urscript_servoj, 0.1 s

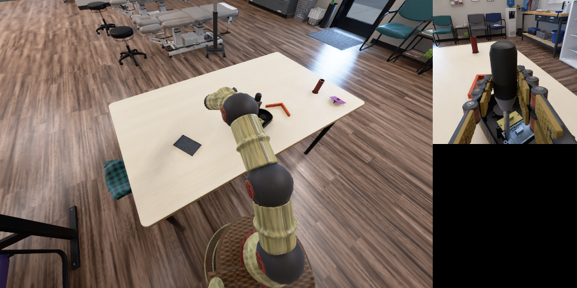R joints -9 43 21 65 -79 86 -51, 772 -153 174, 9 -98 -18, -100 -10 1, 36. Torso joints 71. Base. Camera 54 183 793, 58 -8 -81, -13 -99 0
servoj([-0.1616, 0.7584, 0.3735, 1.1286, -1.3817, 1.5054, -0.8834])
rq_move(186)
set_torso([0.071])
set_base([0.000, 0.000, 0.0000])

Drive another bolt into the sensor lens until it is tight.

servoj([-0.1630, 0.7681, 0.3675, 1.1164, -1.3840, 1.5074, -0.8899])
rq_move(255)
set_base([0.000, 0.000, 0.0006])
